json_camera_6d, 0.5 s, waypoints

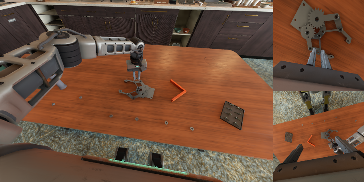R 92 -159 141, 0 62 78, -99 -11 8, 110. L 0 -88 599, 0 62 79, -99 10 -8, 16. Base. Head 8 52. Camera 1252, 0 -62 -79
{"right": {"position": [0.092, -0.159, 0.141], "rotation": [-0.140, 0.773, -0.619, -0.990, -0.113, 0.084], "gripper": 0.110}, "left": {"position": [0.000, -0.088, 0.599], "rotation": [0.122, 0.779, -0.615, -0.992, 0.097, -0.075], "gripper": 0.016}, "base": [0.000, 0.000, 0.000], "head": [0.138, 0.908]}

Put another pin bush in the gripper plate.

{"right": {"position": [0.092, -0.159, 0.141], "rotation": [-0.140, 0.778, -0.613, -0.990, -0.112, 0.084], "gripper": 0.110}, "left": {"position": [0.030, -0.085, 0.633], "rotation": [0.121, 0.785, -0.608, -0.993, 0.097, -0.074], "gripper": 0.000}, "base": [0.000, 0.000, 0.000], "head": [0.138, 0.907]}
